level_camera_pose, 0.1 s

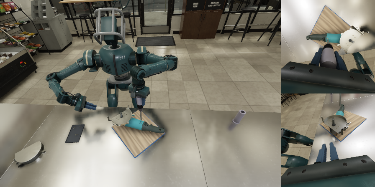R -369 696 649, 80 59 9, 12 0 -99, 12. L -36 577 565, 0 100 0, -86 0 51, 38. Base. Camera 1618, -4 67 74, 100 6 0
R408674412580559509512500401012 L491644391500600500414500551038 B500500500

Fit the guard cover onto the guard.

L491643391500600500414500551000
